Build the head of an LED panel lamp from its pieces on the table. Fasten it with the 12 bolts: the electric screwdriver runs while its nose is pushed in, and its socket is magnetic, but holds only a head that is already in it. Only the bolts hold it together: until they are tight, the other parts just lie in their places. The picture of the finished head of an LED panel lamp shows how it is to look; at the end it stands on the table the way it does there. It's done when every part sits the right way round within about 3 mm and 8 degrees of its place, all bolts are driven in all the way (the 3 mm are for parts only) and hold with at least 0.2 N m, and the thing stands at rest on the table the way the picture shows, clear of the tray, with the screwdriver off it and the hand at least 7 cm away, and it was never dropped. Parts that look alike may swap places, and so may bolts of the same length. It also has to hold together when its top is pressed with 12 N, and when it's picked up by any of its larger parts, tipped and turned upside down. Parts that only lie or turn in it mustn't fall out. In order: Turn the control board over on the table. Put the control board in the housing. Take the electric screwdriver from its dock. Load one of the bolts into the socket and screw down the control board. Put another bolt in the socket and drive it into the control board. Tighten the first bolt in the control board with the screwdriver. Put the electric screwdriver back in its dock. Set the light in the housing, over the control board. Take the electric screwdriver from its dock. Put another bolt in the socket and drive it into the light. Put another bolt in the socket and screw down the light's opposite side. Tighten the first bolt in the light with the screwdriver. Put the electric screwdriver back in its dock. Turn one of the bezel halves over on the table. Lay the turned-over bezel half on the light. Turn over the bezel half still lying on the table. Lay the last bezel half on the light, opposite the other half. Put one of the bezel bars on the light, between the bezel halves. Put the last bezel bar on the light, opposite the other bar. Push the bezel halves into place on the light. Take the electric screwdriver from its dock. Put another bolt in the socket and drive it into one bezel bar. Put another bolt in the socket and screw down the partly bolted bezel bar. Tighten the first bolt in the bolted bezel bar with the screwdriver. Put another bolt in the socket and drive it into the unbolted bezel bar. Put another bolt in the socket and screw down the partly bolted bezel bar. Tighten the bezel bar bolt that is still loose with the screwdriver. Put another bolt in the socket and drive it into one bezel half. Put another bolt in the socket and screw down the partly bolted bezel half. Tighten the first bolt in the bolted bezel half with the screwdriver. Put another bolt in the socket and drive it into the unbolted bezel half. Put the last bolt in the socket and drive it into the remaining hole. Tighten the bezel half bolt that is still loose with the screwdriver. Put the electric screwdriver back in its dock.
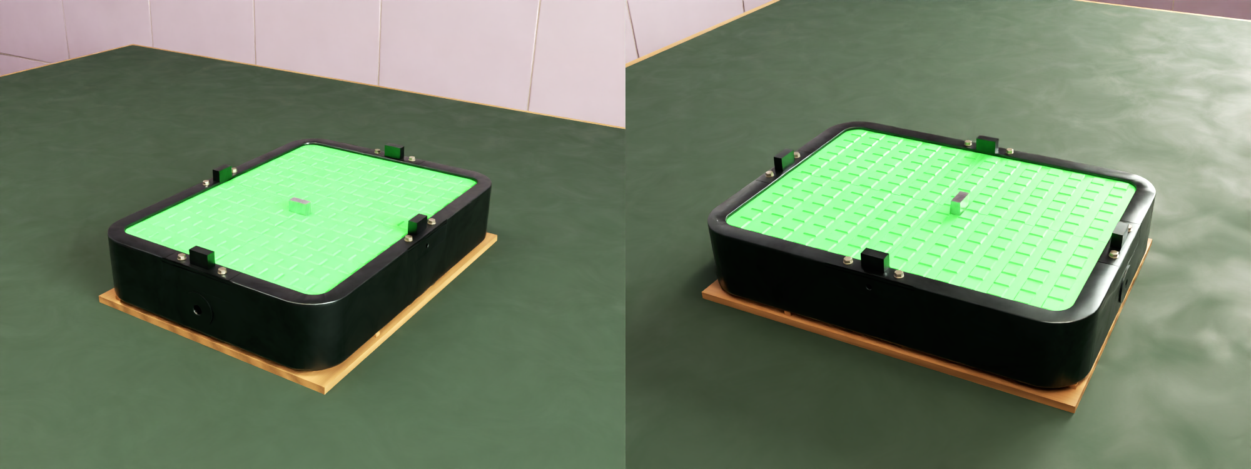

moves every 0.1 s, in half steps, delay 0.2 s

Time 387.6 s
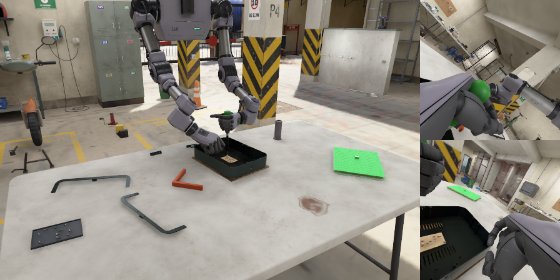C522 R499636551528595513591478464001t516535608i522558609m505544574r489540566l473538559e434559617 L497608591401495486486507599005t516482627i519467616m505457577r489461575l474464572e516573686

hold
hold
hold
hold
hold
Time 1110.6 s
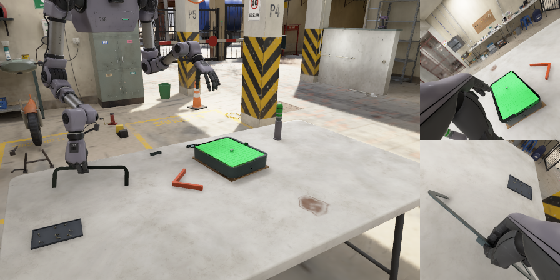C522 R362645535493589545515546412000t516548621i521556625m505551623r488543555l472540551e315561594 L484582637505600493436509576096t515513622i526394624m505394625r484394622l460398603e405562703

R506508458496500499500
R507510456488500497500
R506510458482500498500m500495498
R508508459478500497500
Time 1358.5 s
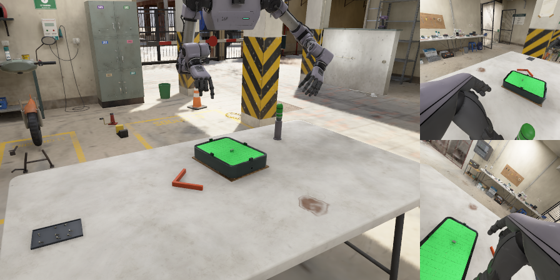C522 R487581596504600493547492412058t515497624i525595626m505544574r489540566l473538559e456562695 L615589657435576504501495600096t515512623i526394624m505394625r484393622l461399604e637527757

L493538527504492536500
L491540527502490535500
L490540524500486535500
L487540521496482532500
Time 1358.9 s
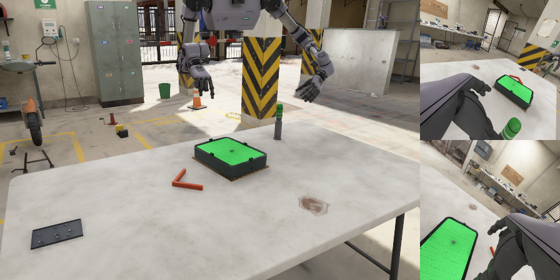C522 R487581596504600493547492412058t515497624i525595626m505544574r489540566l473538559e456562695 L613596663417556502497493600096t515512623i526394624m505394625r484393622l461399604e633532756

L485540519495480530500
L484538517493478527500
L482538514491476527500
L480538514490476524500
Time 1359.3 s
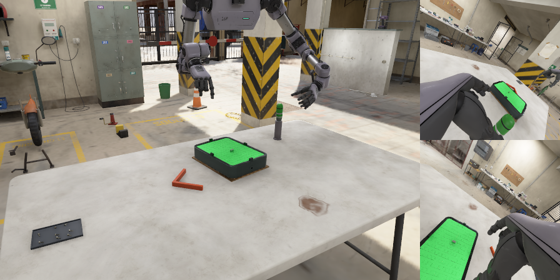C522 R487581596504600493547492412058t515497624i525595626m505544574r489540566l473538559e456562695 L610604667407535488485494599096t515512623i526394624m505394625r484393622l461399604e625539756

L481538512486476523500
L479536511484476523500
L479532509485476521500
L480532507485476521500
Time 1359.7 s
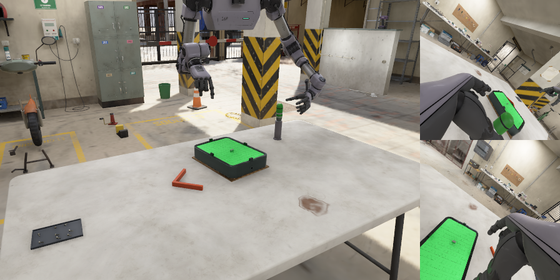C522 R487581596504600493547492412058t515497624i525595626m505544574r489540566l473538559e456562695 L606611669406515469469498595096t515512623i526394624m505394625r484393622l461399604e615547753

L482530506484478517500
L485524504487482513500
L491512504492490508500
L498504501
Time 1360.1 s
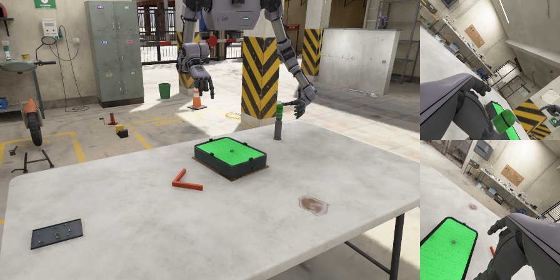C522 R487581596504600493547492412058t515497624i525595626m505544574r489540566l473538559e456562695 L602617670412498453453504588096t515512623i526394624m505394625r484393622l461399604e608553746

hold
hold
hold
hold
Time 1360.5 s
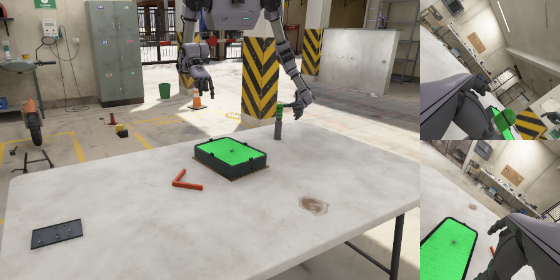C522 R487581596504600493547492412058t515497624i525595626m505544574r489540566l473538559e456562695 L601617670413494450450504587096t515512623i526394624m505394625r484393622l461399604e607554745

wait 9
L496500499
L489500495
L480500489
L468500480
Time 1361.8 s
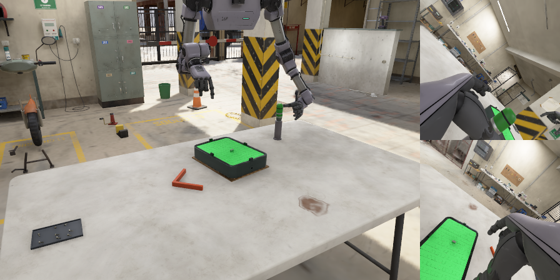C522 R487581596504600493547492412058t515497624i525595626m505544574r489540566l473538559e456562695 L600617670413495451450504587096t515512623i526394624m505394625r484393622l461399604e606554745

L457500473
L444500466
L439500463
L441500463
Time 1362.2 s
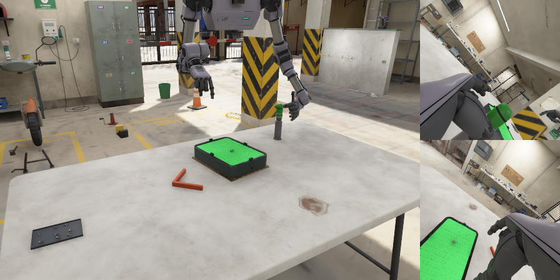C522 R487582596504600493547492412058t515497624i525595626m505544574r489540566l473538559e456562695 L591618664413495451450504587096t515512623i526394624m505394625r484393622l461399604e601556746

L446500468
L453500474
L462502478
L473502483
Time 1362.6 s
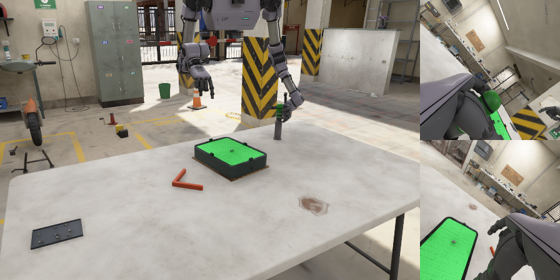C522 R487581596504600493547492412058t515497624i525595626m505544574r489540566l473538559e456562695 L579617658413494451450504587096t515512623i526394624m505394625r484393622l461399604e593558745

L484498490
L493498496
L498500500
hold
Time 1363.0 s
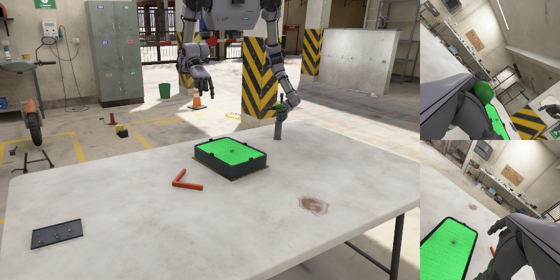C522 R487582596504600493547492412058t515497624i525595626m505544574r489540566l473538559e456562695 L575618655413495451450504587096t515512623i526394624m505394625r484393622l461399604e590559745

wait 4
Lm500508500r500503501
Lm500531494r502525500l502508504
Lm500553473r505554484l508537503
Li500501500m500547457r504557458l512559481
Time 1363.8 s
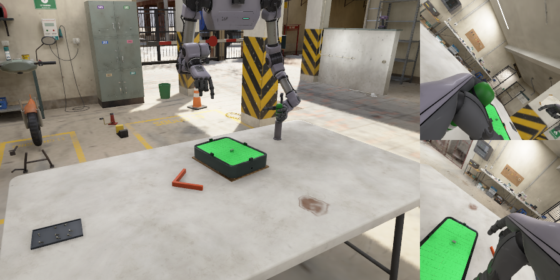C522 R487582596504600493547492412058t515497624i525595626m505544574r489540566l473538559e456562695 L575618655413495451450504587096t515512623i526394624m505400625r484396622l461400604e590559745

Lm500527459r502535447l509549454
Lr500510466l504522458
Lr500501485
Lm500500495r500500489l499498487
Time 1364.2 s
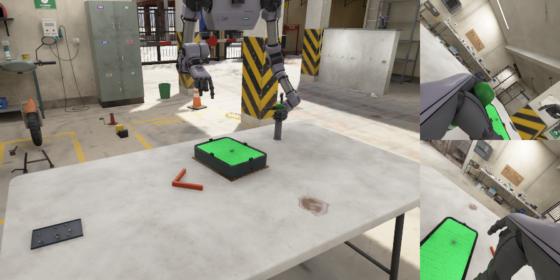C522 R487581596504600493547492412058t515497624i525595626m505544574r489540566l473538559e456562695 L575618655413495451450504587072t515512623i526396625m505455580r489460578l473463575e590559745

Lm500500495r500500488l499497486
Lt501500500m500501495r500500487l499496485
Lt500496501i499506501l499498483
Li499509501m500501496r500499490l500500485
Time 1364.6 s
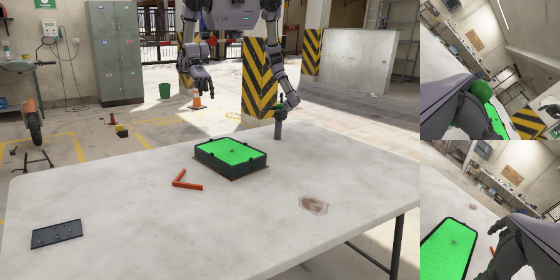C522 R487581596504600493547492412058t515497624i525595626m505544574r489540566l473538559e456562695 L575618655413495450450504587071t515512623i526396624m505456578r489460576l473463574e590559745

Lt500497501i499508501m500501497l500500486
Li499506500
Li499505500
Li499505500
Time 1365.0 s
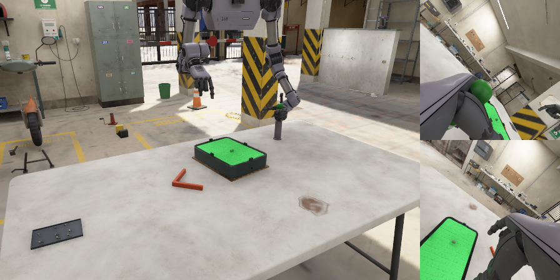C522 R487581596504600493547492412058t515497624i525595626m505544574r489540566l473538559e456562695 L575618655413495450450504587063t515509624i525405626m505456578r489460576l473463573e590559745

Li499505500
Li499505500
Li499505500
Li499505500
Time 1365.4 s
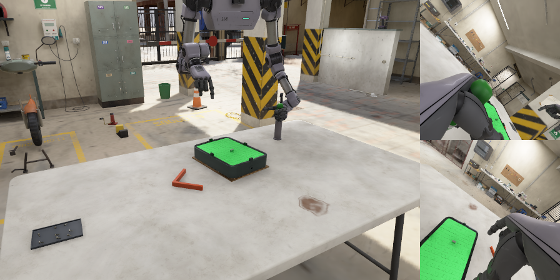C522 R487581596504600493547492412058t515497624i525595626m505544574r489540566l473538559e456562695 L575618655413495450450504587060t515509624i524412626m505456578r489460576l473463573e590559745

Li499505500
Li499505500
Li499505500
Li499505500
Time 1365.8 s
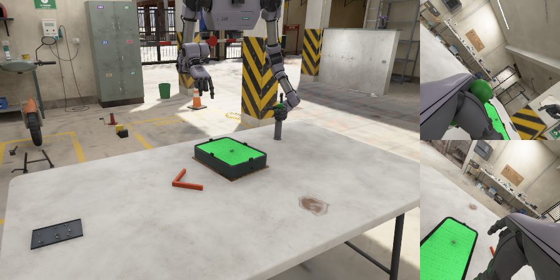C522 R487581596504600493547492412058t515497624i525595626m505544574r489540566l473538559e456562695 L575618655413495450450504587057t515509624i524418626m505456578r489460576l473463573e590559745

Li499505500
Li499505500
Li499505500
Li499505500
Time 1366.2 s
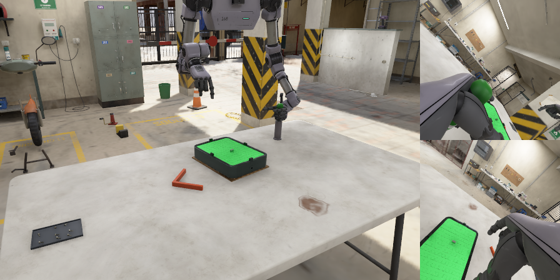C522 R487581596504600493547492412058t515497624i525595626m505544574r489540566l473538559e456562695 L575618655413495450450504587053t515509624i523425626m505456578r489460576l473463573e590559745

Li499505500
Li499505500
Li499505500
Li499505500
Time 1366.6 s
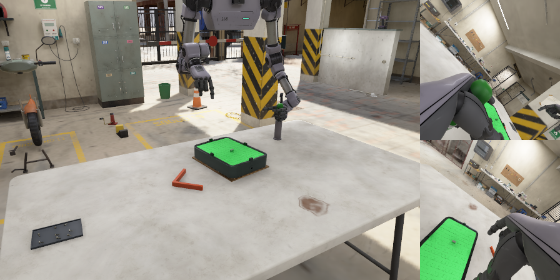C522 R487581596504600493547492412058t515497624i525595626m505544574r489540566l473538559e456562695 L575618655413495450450504587050t515509624i522431626m505456578r489460576l473463573e590559745

Li499506500
Li499506500
Li499506500
Li499506500
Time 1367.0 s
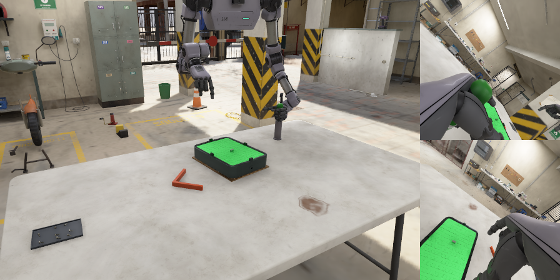C522 R487581596504600493547492412058t515497624i525595626m505544574r489540566l473538559e456562695 L575618655413495450450504587047t515509624i522438626m505456578r489460576l473463573e590559745

Li499506499
Li499507499
Lt500497501i500504499
Lt500487503i499509496m500501496
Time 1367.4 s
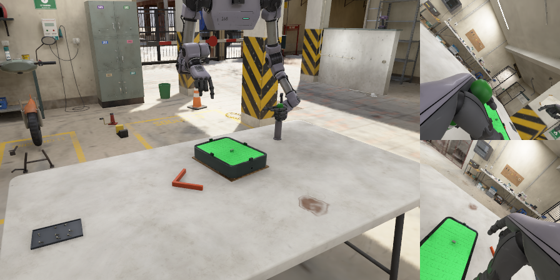C522 R487581596504600493547492412058t515497624i525595626m505544574r489540566l473538559e456562695 L575618655413495450450504587043t515509624i521446625m505456578r489460576l473463573e590559745

Lt501476503i499517491
Lt501470502i498521487
Lt501476500i499514491
Lt500484499i499505497
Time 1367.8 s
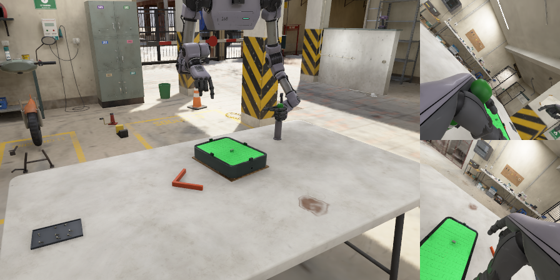C522 R487581596504600493547492412058t515497624i525595626m505544574r489540566l473538559e456562695 L575618655413495450450504587020t515494627i520461619m505456578r489460576l473463573e590559745

Lt500491500i500498502
Lt499495500i500499502
Li500501500
Li500503498
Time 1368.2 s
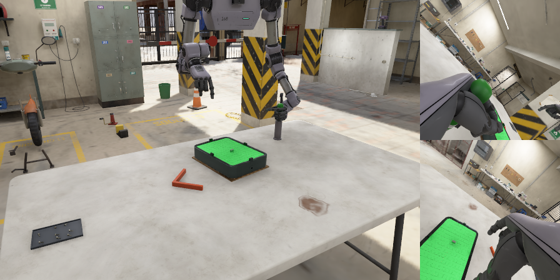C522 R487581596504600493547492412058t515497624i525595626m505544574r489540566l473538559e456562695 L575618655413495450450504587005t516481627i519467616m505456578r489460576l473463573e590559745

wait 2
Li500501500
hold
L502498500i500501499
L502494500i500502498
L502480500
L500466500
L498448501i500500501
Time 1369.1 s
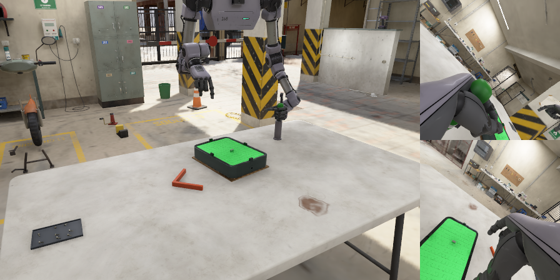C522 R487581596504600493547492412058t515497624i525595626m505544574r489540566l473538559e456562695 L575616655413494450450504587004t515481627i519468615m505456578r489460576l473463573e590558746

L498436501
L500424500i500501500
L502420499i500503498
L500420498i500503497
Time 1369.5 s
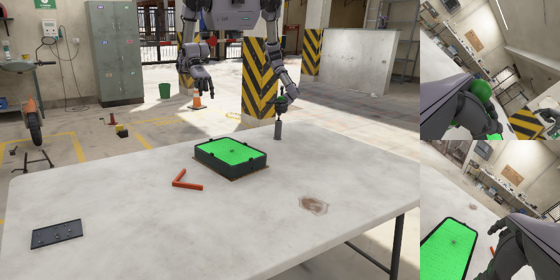C522 R487581596504600493547492412058t515497624i525595626m505544574r489540566l473538559e456562695 L575603655413495451450504587005t515481627i519467616m505456578r489460576l473463573e591554757

L500424500i500502498
L500436500
L500450500i500499501
L500474500
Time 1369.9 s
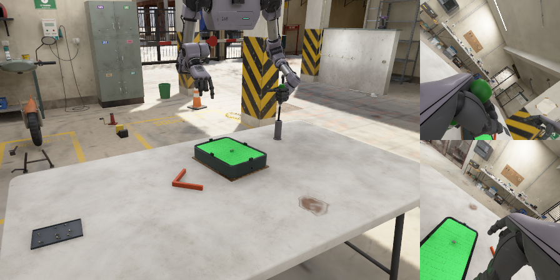C522 R487581596504600493547492412058t515497624i525595626m505544574r489540566l473538559e456562695 L575587655413495451450504587004t515481627i519468615m505456578r489460576l473463573e595548766

L500490500
Li500502499
L500500498500500498500
hold
Li500501499
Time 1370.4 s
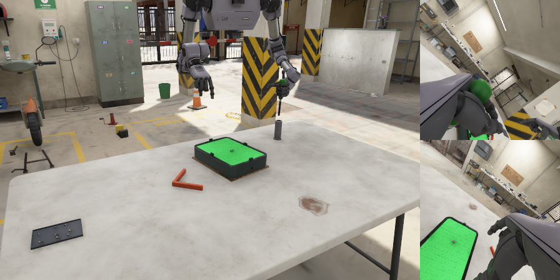C522 R487581596504600493547492412058t515497624i525595626m505544574r489540566l473538559e456562695 L575584655413494451450504587004t515481627i519467616m505456578r489460576l473463573e597547768

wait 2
L500498500
Li500500501
hold
Li500501500
Li500503498
Li500503497
Rt500498500i500503500 Li500502498
Rt500495500i501505500 Li500500499
Rt500494499 Li500499501
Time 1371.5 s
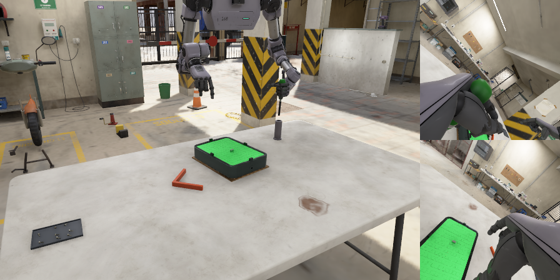C522 R487581596504600493547492412059t515496624i525597626m505544574r489540566l473538559e456562695 L575584655413495451450504587004t515481627i519468615m505456578r489460576l473463573e597547768

Rt500494499i500506499
Rt500496499
Lt499495500i500502499
hold
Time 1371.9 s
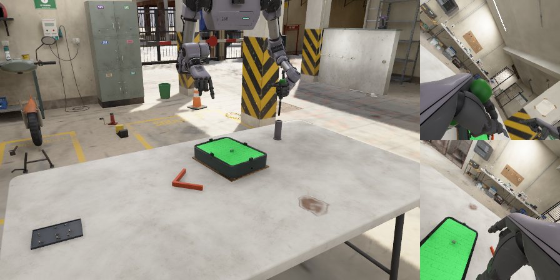C522 R487581596504600493547492412070t515488623i526603625m505544574r489540566l473538559e456562695 L575584655413495451450504587005t515481627i519467616m505456578r489460576l473463573e597547768

hold
Li500500499
hold
hold
Li500500501
hold
hold
Lt500494500i500502499
hold
hold
Li500501499
hold
hold
Li500499500
hold
hold
Li500501500
hold
Lt501494500
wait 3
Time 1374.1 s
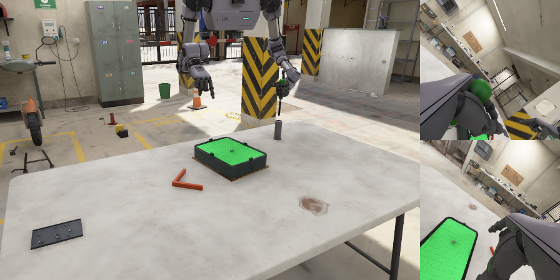C522 R487581596504600493547492412070t515488623i526603625m505544574r489540566l473538559e456562695 L575584655413495451450504587006t516481627i519466616m505456578r489460576l473463573e597547768

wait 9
R498502500500502500500t500503501i500497500
R496506501500506500500t500506501i499493500 L499496498500502498500
R489514503500512500500t500509501i499491500 L496492493496506499500
R480524505500518500500t500510500i499492499 L495486488492510500500
R471534507502526499500t500510499i499493497 L491482486487512501500
R467542510502532499500t500510493i499492492 L490478483485514501500
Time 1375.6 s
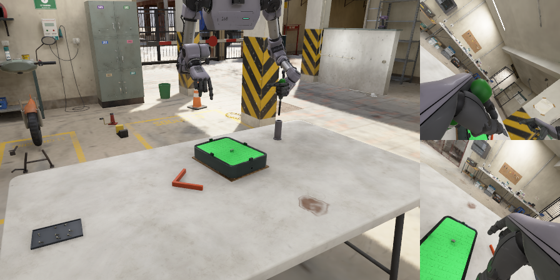C522 R485584597504600493541492409057t515496624i525593626m505544574r489540566l473538559e456562698 L575583654412493453453506588006t516481627i519466616m505456578r489460576l473463573e597548766

R462546511500536500500t500511489i499491488 L489478479485516501500i500500501
R462546511500538500500t500510486i499491487 L487476478485518503500
R462544511502538500500t500510490i499491492 L487476478483518502500i500501499
R463544509502538500500t500510495i499491497 L487476478484516500500i500503497
